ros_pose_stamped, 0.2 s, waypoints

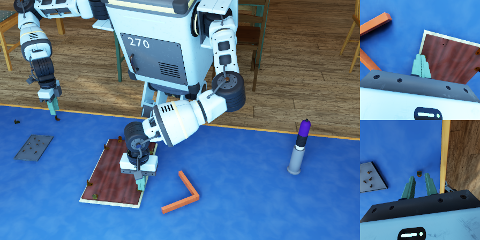R 313 -374 49, 0 0 -100, -94 -34 0, 26. L 534 182 38, 0 0 -100, 29 -96 0, 0. Base. Camera 1200 628 878, -74 -34 -59, -42 91 0
right_pose: {position: {x: 0.3133, y: -0.3736, z: 0.0491}, orientation: {x: -0.819, y: 0.574, z: 0.001, w: 0.001}}
right_gripper: {position: 0.0255}
left_pose: {position: {x: 0.5340, y: 0.1821, z: 0.0380}, orientation: {x: -0.989, y: -0.145, z: 0.002, w: 0.001}}
left_gripper: {position: 0.0000}
base: {forward: 0.0000, left: 0.0000, turn_left: 0.000}

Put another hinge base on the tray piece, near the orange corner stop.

right_pose: {position: {x: 0.3134, y: -0.3734, z: 0.0494}, orientation: {x: -0.819, y: 0.574, z: 0.001, w: 0.001}}
left_pose: {position: {x: 0.5316, y: 0.1815, z: 0.0360}, orientation: {x: -0.989, y: -0.145, z: 0.002, w: 0.002}}
base: {forward: 0.0001, left: 0.0003, turn_left: 0.000}
